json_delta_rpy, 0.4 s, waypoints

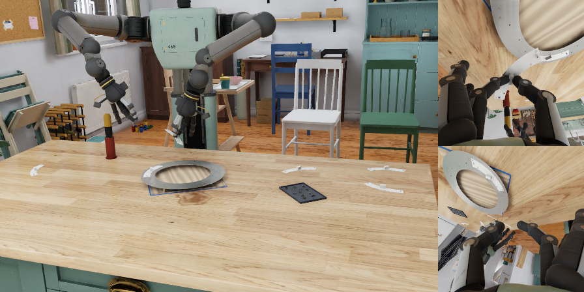R 554 -155 203, 0 54 -84, -79 -52 -34, 21, tips 0 -20 145, 23 103 129, 0 18 146, -23 100 131. L 550 16 134, -2 -41 -91, 93 -35 13, 3, tips 0 11 144, 23 -78 145, 0 -9 147, -23 -78 145. Base. Camera 2376 333 622, -96 -8 -28, -7 100 -4

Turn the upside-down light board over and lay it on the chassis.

{"right": {"position": {"x": 46.7, "y": -83.9, "z": -13.8}, "rotation": {"roll": -18.4, "pitch": 13.5, "yaw": -42.5}, "thumb": {"thumb_x": 0.0, "thumb_y": 0.1, "thumb_z": 0.1}, "index": {"index_x": 0.0, "index_y": -0.1, "index_z": 0.1}, "middle": {"middle_x": 0.0, "middle_y": -0.6, "middle_z": -0.1}, "ring": {"ring_x": 0.0, "ring_y": 3.1, "ring_z": -3.0}}, "left": {"position": {"x": 14.8, "y": 0.2, "z": -43.5}, "rotation": {"roll": 18.1, "pitch": 4.7, "yaw": 41.9}, "grip": 0.00, "thumb": {"thumb_x": 0.0, "thumb_y": -7.2, "thumb_z": -3.3}, "index": {"index_x": 0.0, "index_y": 0.1, "index_z": 0.1}, "middle": {"middle_x": 0.0, "middle_y": 13.6, "middle_z": -6.2}, "ring": {"ring_x": 0.0, "ring_y": -0.8, "ring_z": 0.1}}, "base": {"forward": -0.1, "left": 0.1, "turn_left": 0.1}}
